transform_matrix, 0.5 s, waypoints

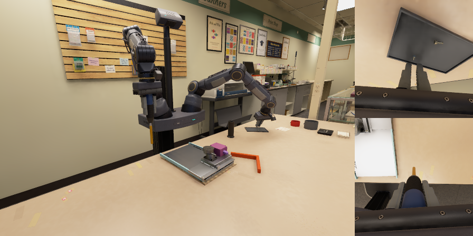R 404 -395 1037, 0 1 -100, 11 -99 -1, 32. L 419 518 791, -42 23 -88, -49 -87 0, 9. Base. Camera 997 -693 1163, -78 58 -24, 60 80 -4
right matrix: 0.994 0.109 0.000 0.404 0.109 -0.994 0.005 -0.395 0.000 -0.005 -1.000 1.037; gripper: 0.032
left matrix: 0.762 -0.490 -0.423 0.419 -0.431 -0.872 0.233 0.518 -0.483 0.005 -0.876 0.791; gripper: 0.009
base: 0.000 0.000 0.000

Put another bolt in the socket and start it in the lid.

right matrix: 0.994 0.109 0.002 0.404 0.109 -0.994 0.004 -0.395 0.002 -0.004 -1.000 1.038; gripper: 0.022
left matrix: 0.712 -0.580 -0.397 0.421 -0.509 -0.815 0.277 0.520 -0.484 0.005 -0.875 0.786; gripper: 0.010
